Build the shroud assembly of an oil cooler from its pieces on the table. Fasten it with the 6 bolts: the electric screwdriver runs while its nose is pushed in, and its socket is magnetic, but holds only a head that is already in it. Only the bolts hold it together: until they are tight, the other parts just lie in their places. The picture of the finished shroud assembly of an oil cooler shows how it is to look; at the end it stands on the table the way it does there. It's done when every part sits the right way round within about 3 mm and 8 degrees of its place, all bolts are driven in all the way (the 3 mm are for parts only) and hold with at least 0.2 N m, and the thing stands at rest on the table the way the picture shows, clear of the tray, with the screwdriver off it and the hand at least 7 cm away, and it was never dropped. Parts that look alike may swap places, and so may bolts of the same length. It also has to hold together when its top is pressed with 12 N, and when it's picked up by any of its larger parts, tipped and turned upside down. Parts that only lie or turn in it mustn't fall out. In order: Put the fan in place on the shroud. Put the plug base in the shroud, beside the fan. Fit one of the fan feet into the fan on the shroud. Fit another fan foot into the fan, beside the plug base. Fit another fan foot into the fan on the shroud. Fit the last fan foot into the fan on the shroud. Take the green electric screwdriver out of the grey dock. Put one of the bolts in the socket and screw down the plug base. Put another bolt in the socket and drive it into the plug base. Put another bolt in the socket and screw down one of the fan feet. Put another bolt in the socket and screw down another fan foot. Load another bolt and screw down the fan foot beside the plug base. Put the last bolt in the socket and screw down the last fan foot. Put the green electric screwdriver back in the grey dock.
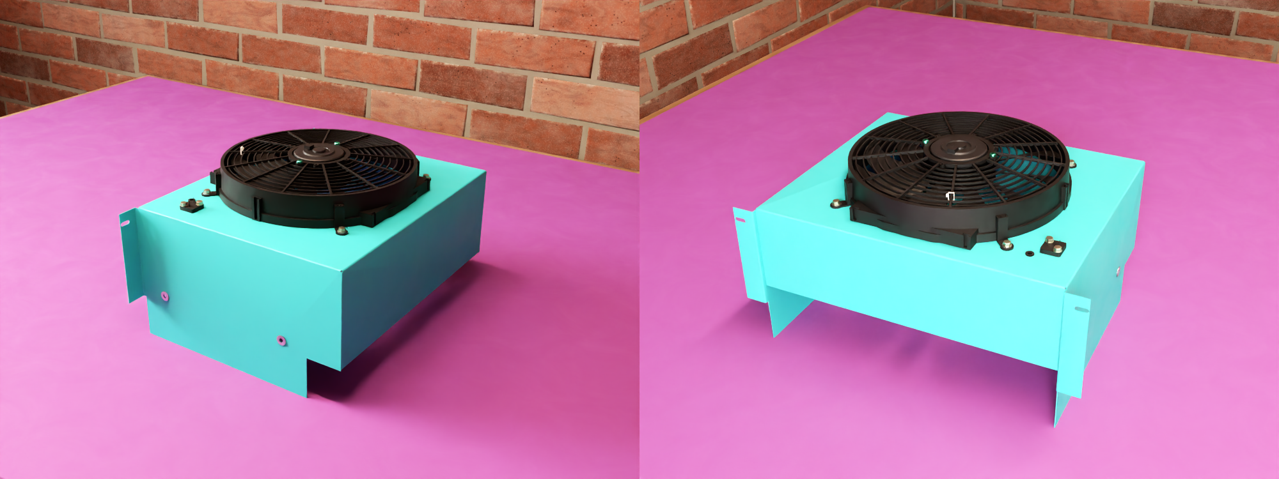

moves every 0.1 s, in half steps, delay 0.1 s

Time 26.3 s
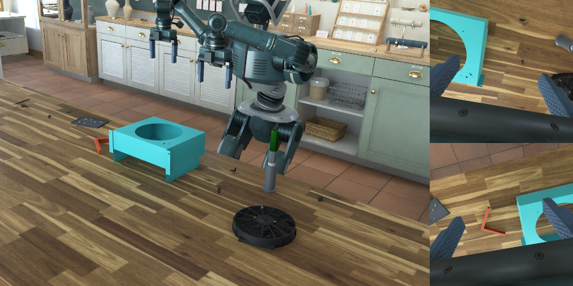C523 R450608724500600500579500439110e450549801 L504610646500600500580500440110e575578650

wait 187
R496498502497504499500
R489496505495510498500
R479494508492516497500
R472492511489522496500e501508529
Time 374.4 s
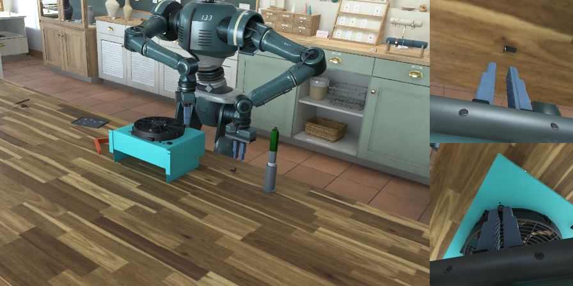C523 R479653659501600501514500401007e423584708 L531683648500600500420500560016e593588662

hold
R500502500
hold
hold
hold
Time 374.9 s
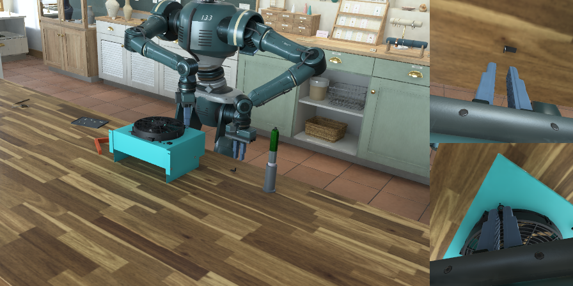C523 R479654659501600501514500401007e423584708 L531683648500600500420500560016e593588662

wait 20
R500502500499500498500
R499504503501500497500
R499506503501500497500
R501506502
R501504502
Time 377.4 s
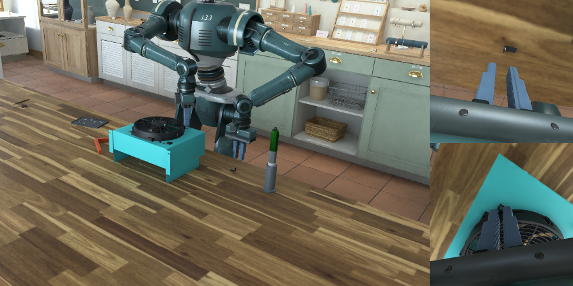C523 R479655659502600501514500401007e423585709 L531683648500600500420500560016e593588662

R501504502500500500508
R501504502
hold
hold
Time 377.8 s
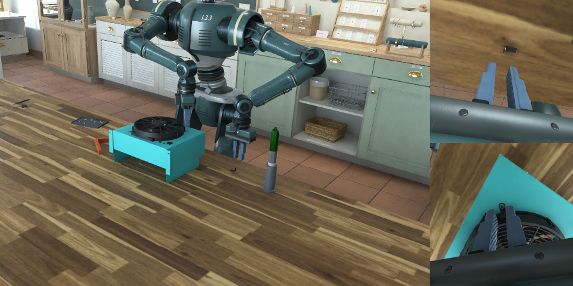C523 R479655660502600501514500401015e423585709 L531683648500600500420500560016e593588662

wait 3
R500492500500500500504
R500482500500500500505
R502470499
R502460499
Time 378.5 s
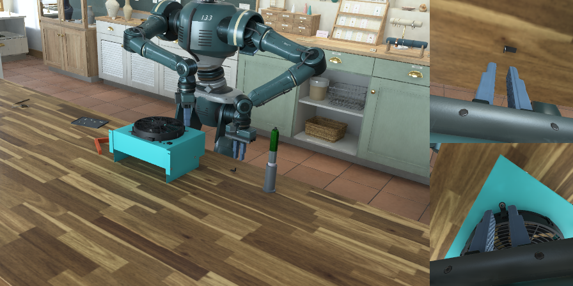C523 R479654660502600501514500401020e422584709 L531683648500600500420500560016e593588662

R502462499
R500470500
R500482500500500500505
hold
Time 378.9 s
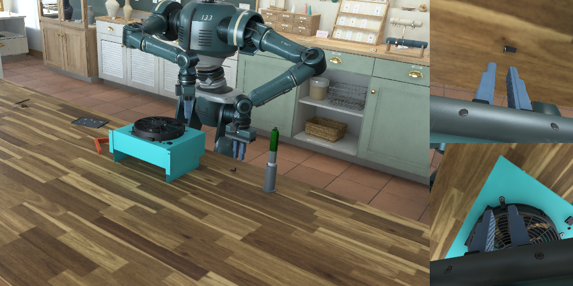C523 R480646660502600501514500401020e422580708 L531683648500600500420500560016e593588662

R500500500500500500497
hold
hold
hold
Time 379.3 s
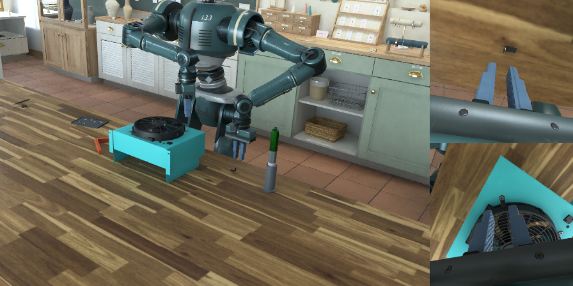C523 R480645660502600500514500401022e422580708 L531683648500600500420500560016e593588662

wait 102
L493490499
L485476496
L474460493
L466446490
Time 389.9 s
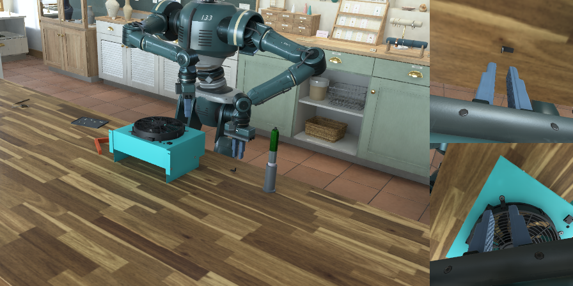C523 R480645660502600500514500401022e422580708 L529680648500600500420500560016e593588662

L459434489
L454430489
L454430489e477502480
L458434487
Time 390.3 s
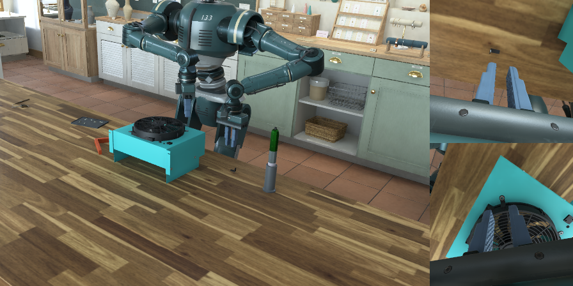C523 R480645660502600500514500401022e422580708 L522668646500600500420500560016e591588660

L464444491
L472460493
L485476496
L495490498
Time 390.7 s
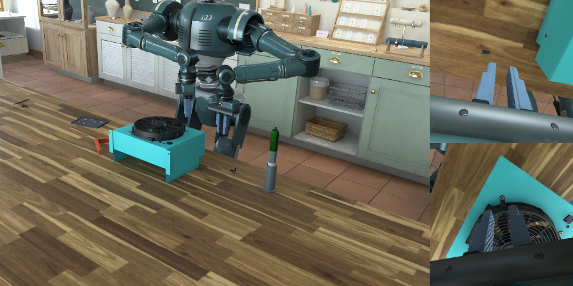C523 R480645660502600500514500401022e422580708 L513654643500600500420500560016e586589656

hold
hold
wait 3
B500504500
B500510500
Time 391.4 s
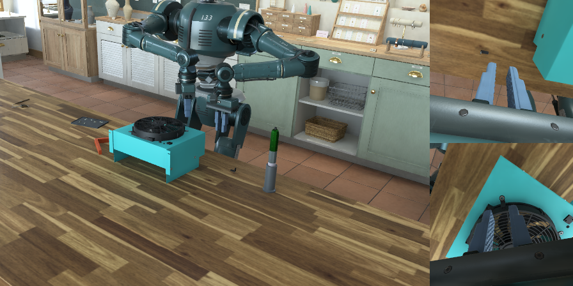C523 R480645660502600500514500401022e422580708 L512653643500600500420500560016e586589656

B500518500
B501525500
B501529500
B501531500
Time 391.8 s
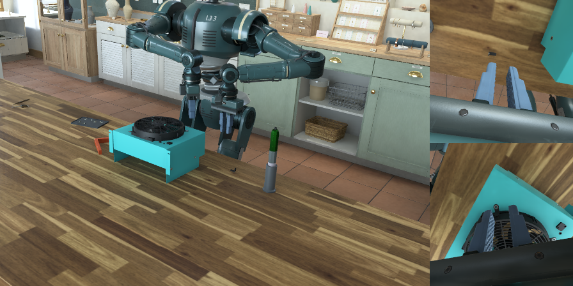C523 R485645655502600500514500401022e427580704 L517653639500600500420500560016e592589651

B500531500
B500529500
B501524500
B501518500
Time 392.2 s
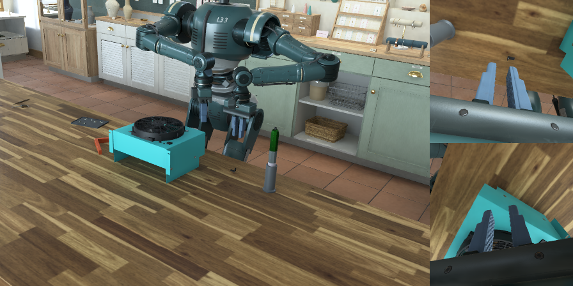C523 R496645647502600501514500401022e438580696 L528653631500600501420500560016e602589643

B500511500
R498498501
hold
hold
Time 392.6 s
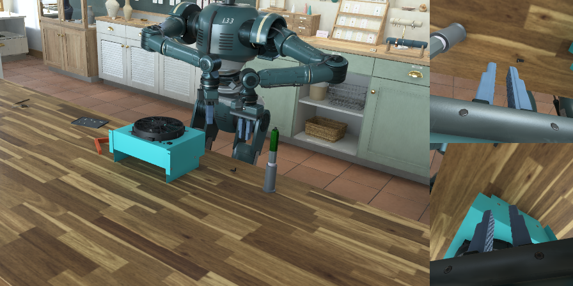C523 R501645644502600501514500401022e443580693 L533653627500600501420500560016e607589640

hold
hold
hold
hold
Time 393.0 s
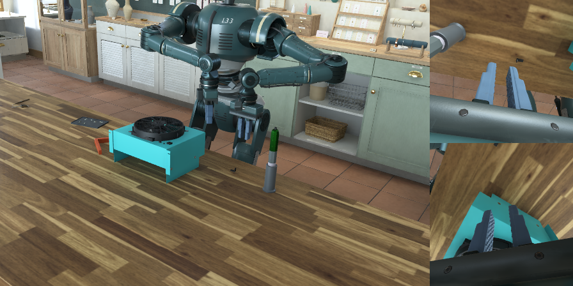C523 R500645644502600501514500401022e442580693 L533653627500600500420500560016e607589640

hold
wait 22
R490500507 L499510507
R476500519 L496524520
R458500532 L495540536
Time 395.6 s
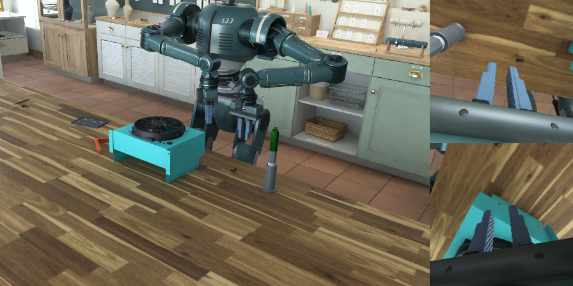C523 R500645645502600501514500401022e441580693 L533654628500600500420500560016e607589640

R441498544 L494554547
R432500553 L496564555
R428504557 L495568558
R430502557 L491568555
